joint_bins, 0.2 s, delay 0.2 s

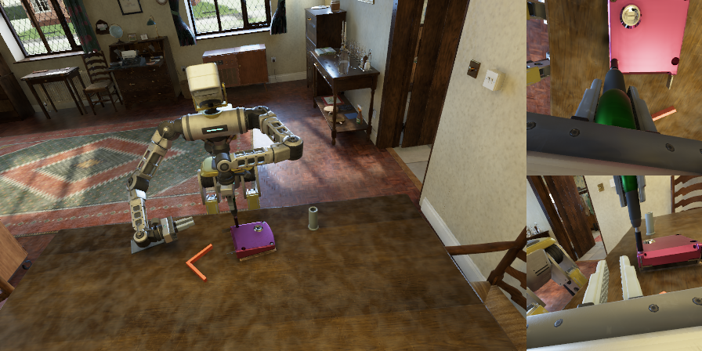R joints 31 41 -46 67 -37 92 -107, 389 -155 125, -28 96 1, 96 28 -1, 17. L joints 84 23 -85 105 -95 93 -14, 394 40 193, 0 0 -100, 100 -8 0, 34. Torso joints 422. Base. Camera 1372 162 987, -82 2 -57, 10 99 -11

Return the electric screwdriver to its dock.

128 128 128 128 128 128 128 40 133 128 132 128 133 132 129 56 128 128 128 128
